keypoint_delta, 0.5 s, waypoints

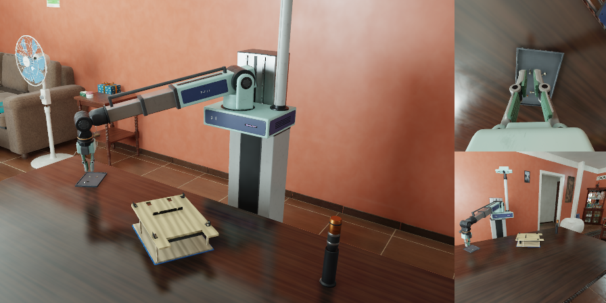R -596 744 1774, -2 99 16, 99 0 12, 12. Base. Camera 792, 1 35 94, 100 -3 0

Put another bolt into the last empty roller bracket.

R510534420483431632483431632 B500500500
